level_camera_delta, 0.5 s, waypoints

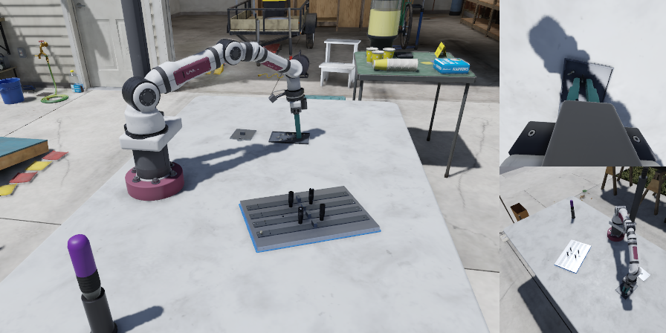R 169 577 1363, 12 99 -1, -10 0 -100, 12. Camera 1355, -1 46 89, 100 3 0

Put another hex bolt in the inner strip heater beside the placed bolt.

R500503500500500500488
